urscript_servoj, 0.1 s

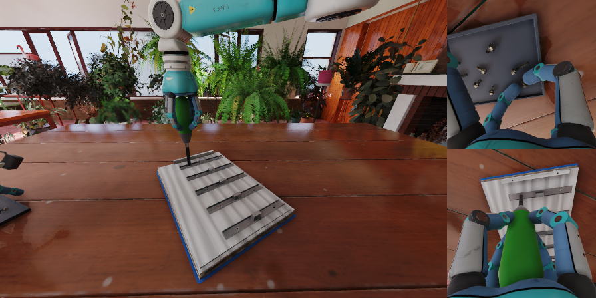R joints 94 31 -83 67 -83 83 9, 556 -98 146, 1 -1 -100, -71 -71 -1, 27, tips 0 -21 122, 20 0 122, 0 20 122, -21 0 122. L joints 82 56 -101 84 -83 59 -58, 510 310 2, 0 0 -100, -18 -98 0, 10, tips 0 12 111, 96 0 108, 0 -12 111, -94 0 111. Torso joints 390. Base. Head -24 25. Camera 162 -37 254, 83 -36 -42, -40 -92 0
servoj([1.6332, 0.5384, -1.4408, 1.1715, -1.4460, 1.4512, 0.1652]) # right
rq_move(200) # right
set_thumb([0.000, -0.021, 0.122]) # right
set_index([0.020, 0.000, 0.122]) # right
set_middle([0.000, 0.020, 0.122]) # right
set_ring([-0.021, 0.000, 0.122]) # right
servoj([1.4285, 0.9811, -1.7708, 1.4736, -1.4560, 1.0322, -1.0117]) # left
rq_move(234) # left
set_thumb([0.000, 0.012, 0.111]) # left
set_index([0.096, 0.000, 0.108]) # left
set_middle([0.000, -0.012, 0.111]) # left
set_ring([-0.094, 0.000, 0.111]) # left
set_torso([0.390])
set_base([0.000, 0.000, 0.0000])
set_head([-0.4145, 0.4368])

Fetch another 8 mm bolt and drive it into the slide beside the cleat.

servoj([1.6338, 0.5371, -1.4408, 1.1706, -1.4464, 1.4515, 0.1657]) # right
rq_move(229) # right
set_thumb([0.000, 0.010, 0.101]) # right
set_index([-0.019, 0.007, 0.091]) # right
set_middle([0.002, -0.023, 0.083]) # right
set_ring([0.016, 0.007, 0.094]) # right
servoj([1.4278, 0.9798, -1.7720, 1.4730, -1.4576, 1.0315, -1.0106]) # left
rq_move(231) # left
set_thumb([0.000, 0.013, 0.113]) # left
set_ring([-0.097, 0.000, 0.108]) # left
set_base([0.000, 0.000, -0.0005])
set_head([-0.4172, 0.4368])
